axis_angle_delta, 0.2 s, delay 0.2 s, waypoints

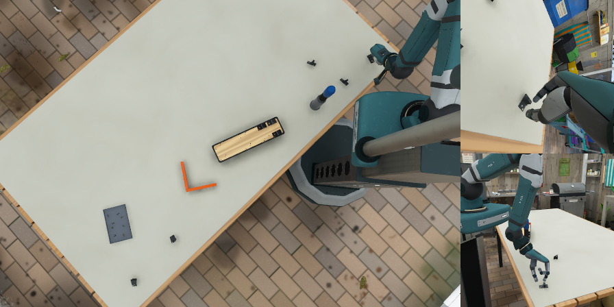R 398 38 42, 19 -30 -94, 85 53 0, 10, tips 15 29 125, 16 64 125, 6 44 74. Base. Camera -237 626 1386, 11 1 -99, 10 -99 1

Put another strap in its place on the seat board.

position: 0.9 0.6 -1.0; rotation: 0.70 0.28 0.65 0.5; gripper: 1.0; thumb: 0.1 0.0 0.0; index: 0.0 0.0 0.0; middle: 0.0 0.0 0.0
base: 0.0 0.0 0.0
